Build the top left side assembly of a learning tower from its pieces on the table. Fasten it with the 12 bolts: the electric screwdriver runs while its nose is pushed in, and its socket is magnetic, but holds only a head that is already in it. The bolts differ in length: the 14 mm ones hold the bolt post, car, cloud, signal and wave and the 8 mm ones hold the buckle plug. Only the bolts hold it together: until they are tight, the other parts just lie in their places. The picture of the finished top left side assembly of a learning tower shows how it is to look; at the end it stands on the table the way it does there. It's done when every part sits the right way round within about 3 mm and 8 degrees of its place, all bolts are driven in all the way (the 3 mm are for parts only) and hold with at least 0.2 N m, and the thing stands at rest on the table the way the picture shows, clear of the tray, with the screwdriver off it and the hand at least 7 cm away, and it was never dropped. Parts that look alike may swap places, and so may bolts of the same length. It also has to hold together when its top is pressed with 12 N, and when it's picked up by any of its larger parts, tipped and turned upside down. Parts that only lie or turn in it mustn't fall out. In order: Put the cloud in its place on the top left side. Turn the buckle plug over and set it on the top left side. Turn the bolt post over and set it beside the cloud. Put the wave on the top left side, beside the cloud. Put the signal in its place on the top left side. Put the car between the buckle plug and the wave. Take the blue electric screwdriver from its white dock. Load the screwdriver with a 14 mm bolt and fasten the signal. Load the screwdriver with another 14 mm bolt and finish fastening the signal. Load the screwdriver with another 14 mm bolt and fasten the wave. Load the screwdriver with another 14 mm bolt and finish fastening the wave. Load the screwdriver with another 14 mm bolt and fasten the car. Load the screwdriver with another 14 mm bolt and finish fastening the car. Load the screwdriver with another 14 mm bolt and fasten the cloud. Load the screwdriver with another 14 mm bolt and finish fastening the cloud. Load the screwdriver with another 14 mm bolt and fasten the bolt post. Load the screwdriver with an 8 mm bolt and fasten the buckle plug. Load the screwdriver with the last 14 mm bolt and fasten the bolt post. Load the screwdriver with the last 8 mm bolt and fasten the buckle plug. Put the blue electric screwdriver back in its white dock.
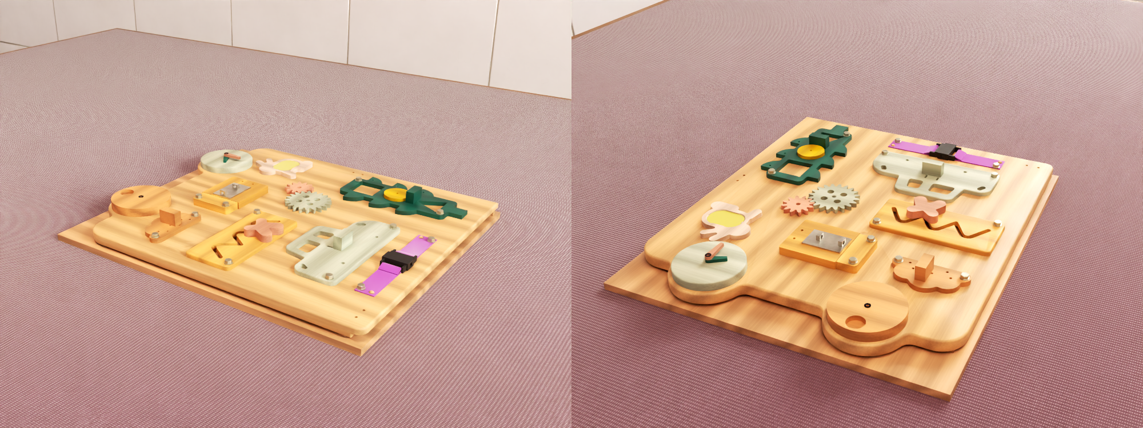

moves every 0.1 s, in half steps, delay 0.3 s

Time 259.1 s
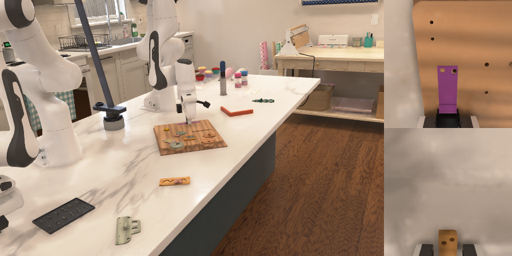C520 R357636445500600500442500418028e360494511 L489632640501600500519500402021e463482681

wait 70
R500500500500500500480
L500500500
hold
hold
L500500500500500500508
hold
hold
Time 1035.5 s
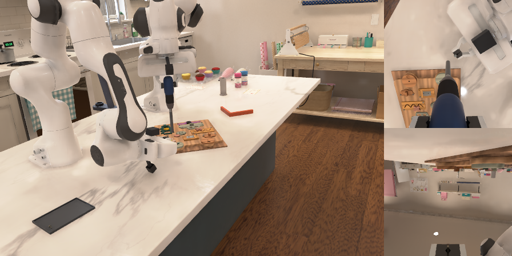C520 R473612542568515572427500569002e404492532 L476565546500600499401500485034e487503666

R506496506
R503494503
hold
R499496501
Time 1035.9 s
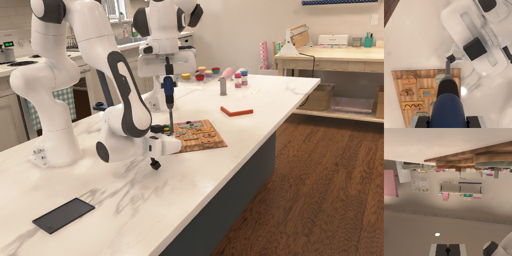C520 R476611546569515571428500570002e405491534 L476565546500600499401500485034e487503666

R500496500
hold
R500496500
R500496500500492500500
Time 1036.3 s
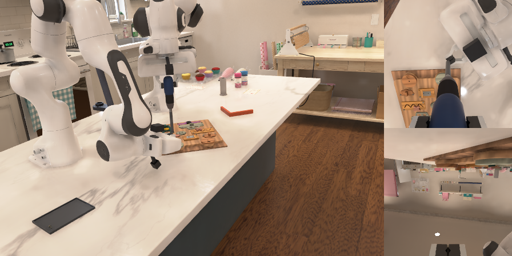C520 R476610546569515571428500570002e405491534 L476565546500600498401500485034e487503666

R501496499500490500500
R501496499500506500500
R500496500501522499500
R500496500501512499500
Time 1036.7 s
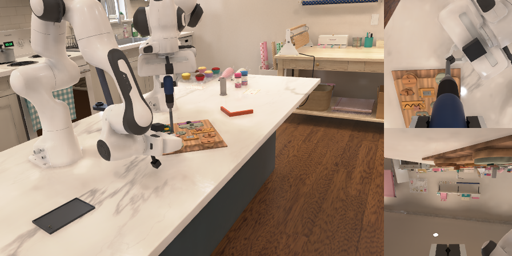C520 R476610546566516573426500567002e405490535 L476565546500600498401500485034e487503666

R500498500500494500500
R500498500500490500500
hold
R500498500
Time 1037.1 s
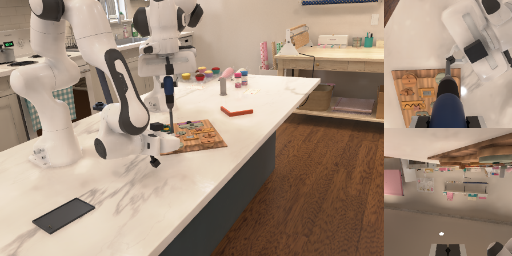C520 R476609546572515568431500572002e404490535 L476565546500600499401500484034e487503665

hold
hold
hold
hold
hold
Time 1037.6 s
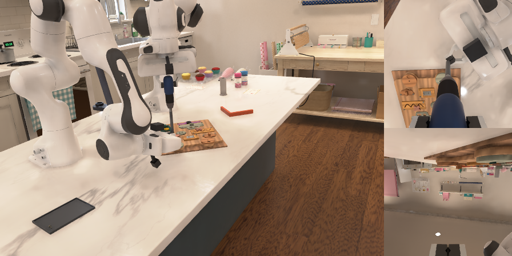C520 R476609546569515571429500570002e404490535 L476565546500600498401500485034e487502666

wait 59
R500498500500500500515
R500500500500500500511
hold
R499500501
hold
hold
R500502500
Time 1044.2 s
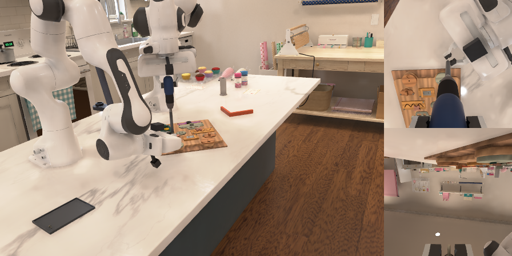C520 R476609546569515571429500570013e404490535 L476565546500600499401500485034e487503666

R497502497
R491502492500500500496
R483504480496500499500 L506498506500498500500
R470506468490498499500 L512498514
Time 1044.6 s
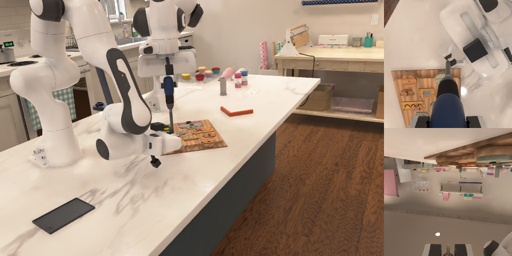C520 R476609546569515571429500570013e404490535 L476565546500600499401500485034e487503666

R458506451479496499505 L520500528500492500500
R448508436466494498514 L528504543500486500500
R442510427456490496500 L535512562500476500500
R437514422449486498500 L539518577500466500500e508454566
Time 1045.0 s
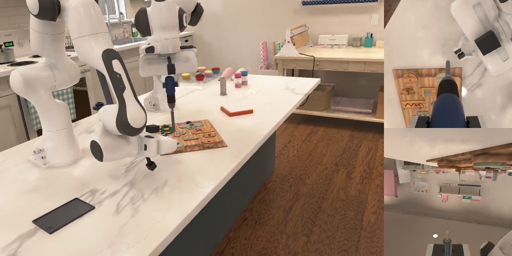C520 R471610541569518570428504569007e403490534 L478565548500600498401500483034e488502667

R434514419446482498487 L542522586500460500500
R432514418445480499500 L547522590501458501500
R434514416445478499500 L547522590501458501500
R434514416446476501500 L545522588503458500500
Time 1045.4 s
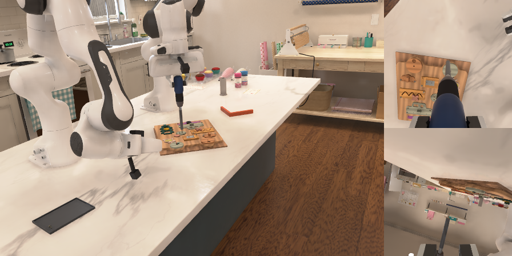C520 R458613525564539566423528558021e396486535 L486568562501600498407500463034e489493678

R434516416449474504500 L538526579503462500500
R432516418451470505500 L531530563501470499500
R431514416451468505500 L520532542501480499500
R432514415452468506500 L510532524500490500500
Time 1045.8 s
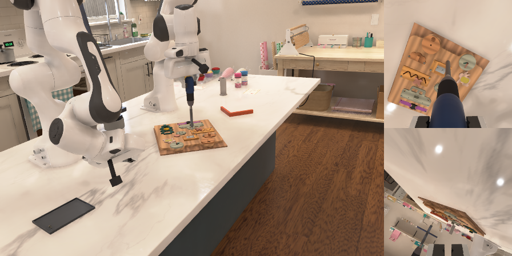C520 R444616507554563556416546529006e390482536 L495574580501600498423499436034e484483692

R432514415455466509500 L504526510501496501500
R432514418456462511500 L501516504
R432512418458462512500 L499506499
R432514418459462513500e511508489
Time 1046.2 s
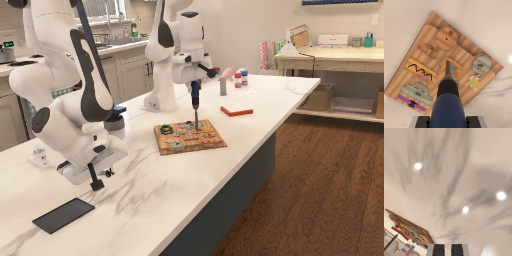C520 R429619490540582541412547492006e387482536 L499581588501600499432500426034e480480696

R432514415462460516500
R431514416465458519500
R434512419466460520500
R438514423469462520500
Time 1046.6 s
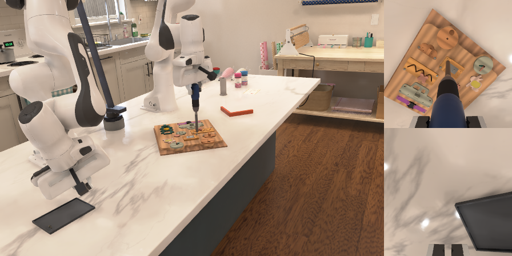C520 R414622472523594524417532455006e387483533 L499583588501600499432500426034e482481695

R451516436475468517500
R464518454483476512500 L500498500
R480516472490486507500
R491512486
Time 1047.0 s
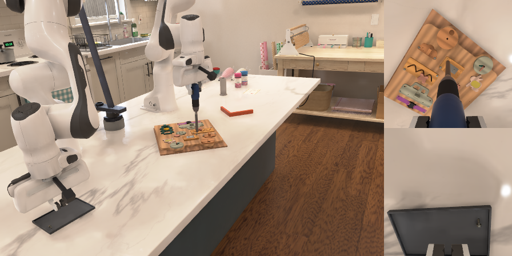C520 R401624455505600506432508427006e390486529 L499583588501600499432500426034e482481695

R500508497496500501500
hold
hold
R500500500500500500500
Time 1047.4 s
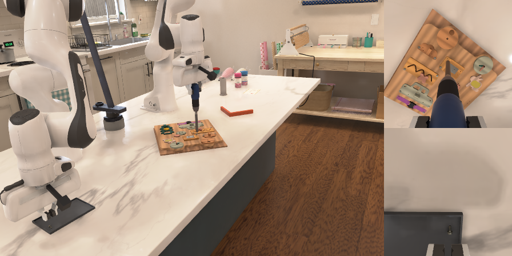C520 R397627450500600501438501421006e392489525 L499583588501600499432500426034e482481695

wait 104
R499504499497500503500 L500500500
R499512499494500506500 L503504500
R499522499489500509500 L503508500
R499530499483500512500 L503510500
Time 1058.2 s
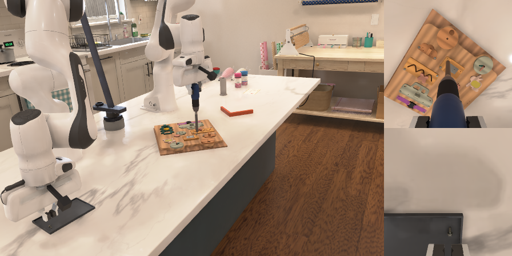C520 R397628450500600499438500421006e393490525 L499583588501600499432500426034e482481695

R500530500487500510500 L503508500
R500522500492500506500 L501506501
R500512497 L500504500
R500510500499500501500 L499504499
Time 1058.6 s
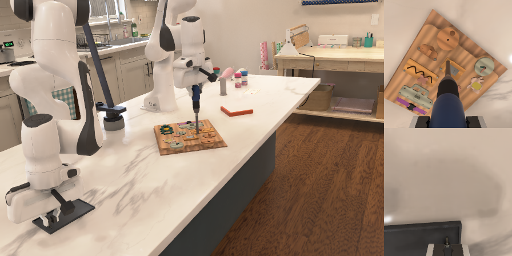C520 R396633450493599491438489422006e397493523 L499585588501600499432500426034e483481695

L500502500
R500502500 L500500500
R500502500500500500503 L500500500
R501502501500500500503
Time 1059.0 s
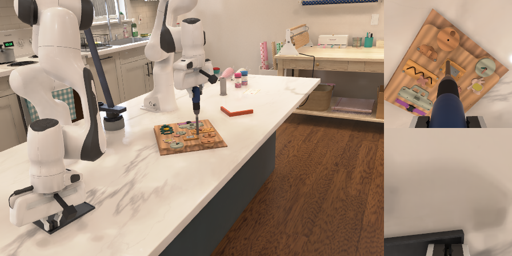C520 R396635450491599488439485422006e400496522 L499586588500600499432500426034e484482694

hold
hold
hold
hold
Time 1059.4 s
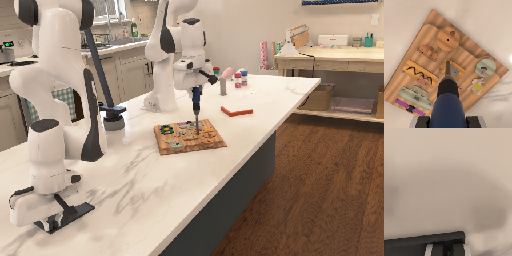C520 R397636450491599488439485422009e400496522 L499586588500600499432500426034e484482694

R500500500500500500503
R500500500500500500503
R500500500500500500495
hold
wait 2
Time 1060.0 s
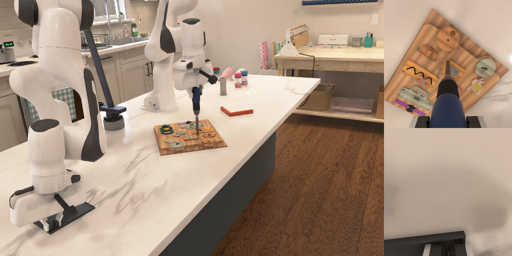C520 R397636450491599488439485422012e400496522 L499586588501600499432500426034e484482694

hold
R501500501
hold
R503500503
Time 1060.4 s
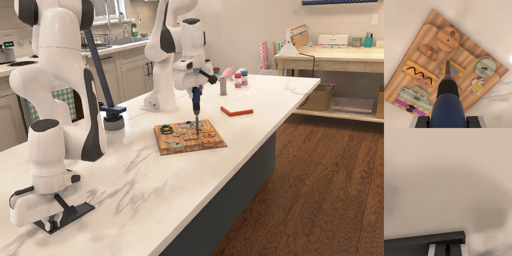C520 R397636450491599488439485422004e400496522 L499586588501600499432500426034e484482694

R503500503500500500505
R501500501501500499500
R500500500503500497500
R500500500508500494500
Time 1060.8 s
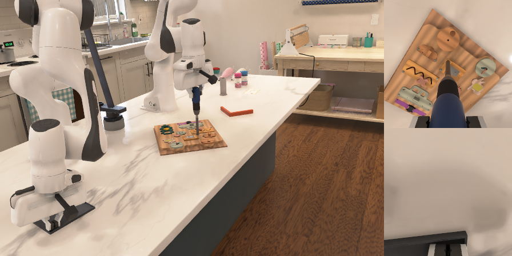C520 R397636450491599488439485422004e401496522 L499586588501600499432500426034e484482694

R501500501513498490500
R500500500514500488500
R500500500513500490500
R500498500508500494500
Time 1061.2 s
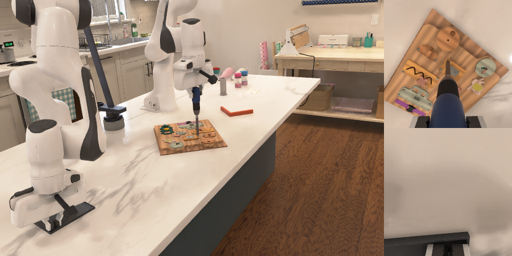C520 R397636451494600492438490422008e399495521 L499586588500600499432500426034e484482694

hold
hold
hold
hold
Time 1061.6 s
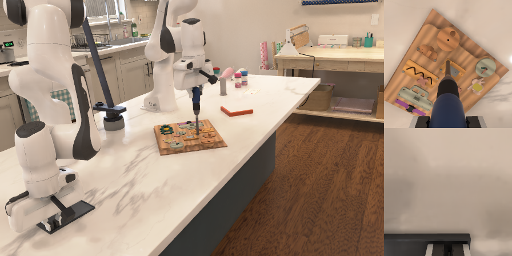C520 R397636451500600500438500421008e394494519 L499586588501600499432500426034e484482694

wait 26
R500502500 L500500500
R500502500500500500492 L500504500
L501506501
L501508501
L500510500
L500510500
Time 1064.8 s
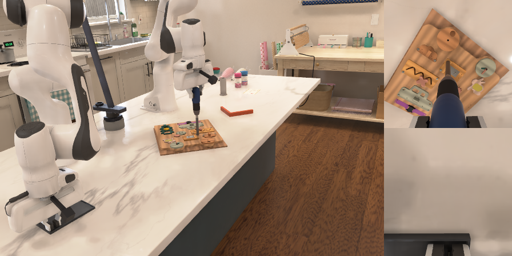C520 R397636451500600500438500421008e394495519 L499587588501600499432500426034e484482694

L500512500
L499514501499500499500
hold
R500496500
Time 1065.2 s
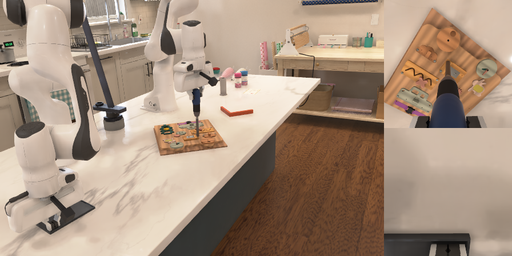C520 R397636451500600500438500421001e394495519 L500588588500600499432500426034e485483694

R500486500 L501510501
R500478500
R500472500
R501470501
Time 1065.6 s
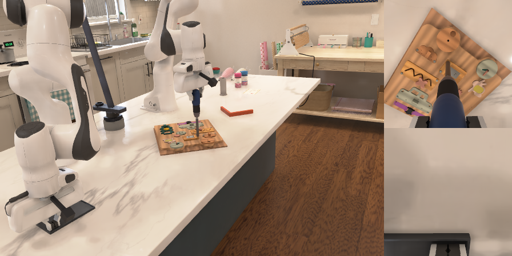C520 R397636451500600500438500421002e394494519 L499589588501600499432500426034e485483693

R500472500
R499480499
R500490500
L500510500
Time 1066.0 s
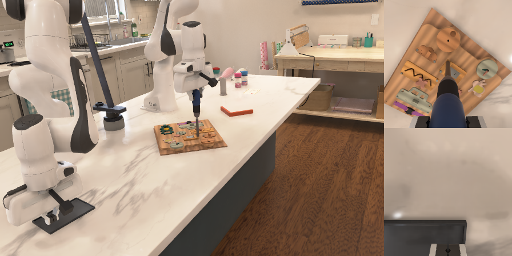C520 R397630451500600500438500421002e393491523 L500589588500600499432500426034e485483693

hold
hold
hold
L500510503
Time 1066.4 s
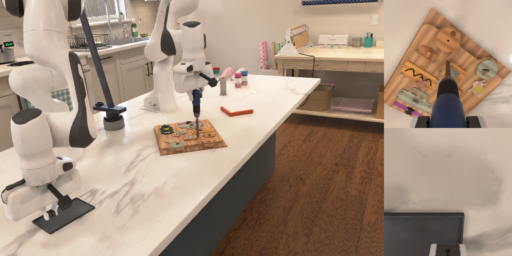C520 R397627451500600500438500421002e392489524 L500589588500600500432500426034e485483693

hold
hold
hold
hold
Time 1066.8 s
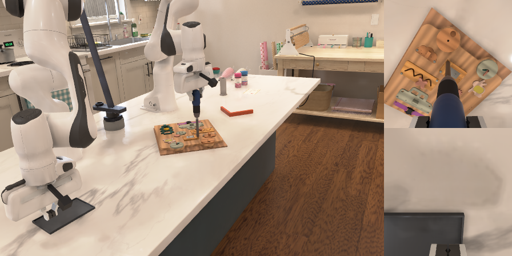C520 R397627451500600500438500421002e392489524 L499589588501600500432500426034e485483693

hold
hold
hold
hold
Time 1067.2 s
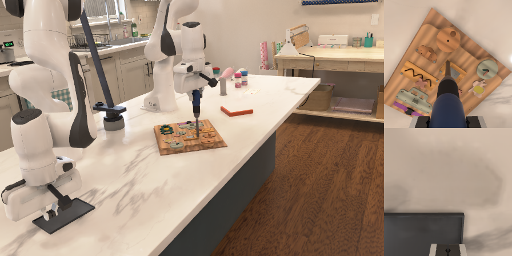C520 R397627451500600500438500421002e392489524 L499589588501600499432500426034e485483693

hold
L500508500
hold
hold
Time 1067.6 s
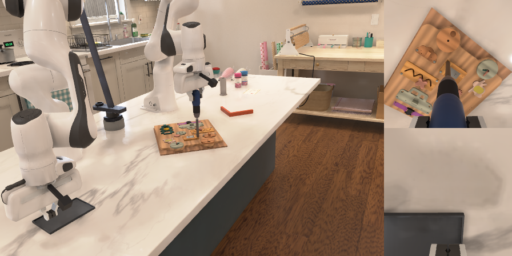C520 R397627451500600500438500421002e392489524 L499589588501600499432500426034e485483693

hold
L501510501
hold
hold
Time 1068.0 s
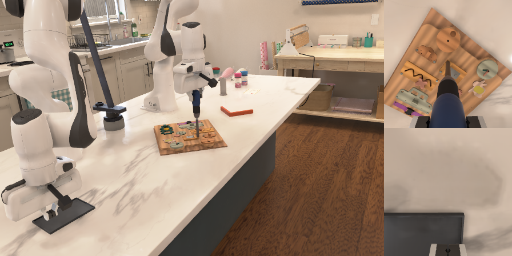C520 R397627451500600500438500421002e392489524 L499589588501600500432500426034e485483693

hold
hold
hold
hold
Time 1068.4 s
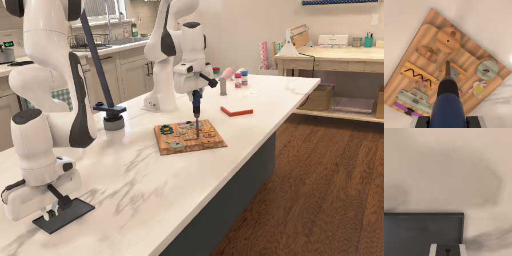C520 R397627451500600500438500421002e392489524 L500589588500600499432500426034e486483693

L499508501
hold
hold
hold
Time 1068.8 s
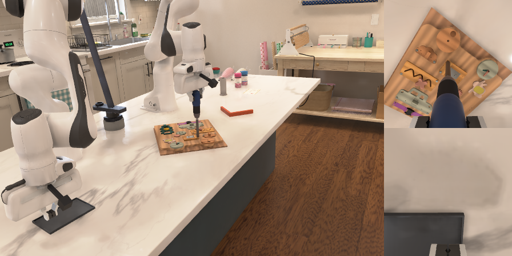C520 R397627451500600500438500421002e392489524 L500590588500600499432500426034e486483693

L501508501
hold
hold
hold
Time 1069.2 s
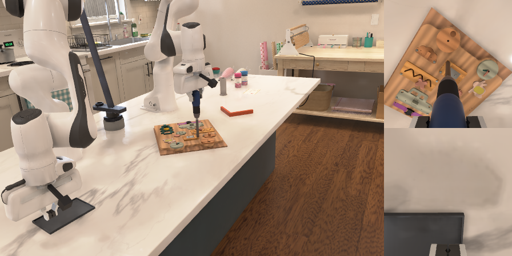C520 R397627451500600500438500421002e392489524 L499590588501600499432500426034e485483693

hold
L500508500
hold
L501508501
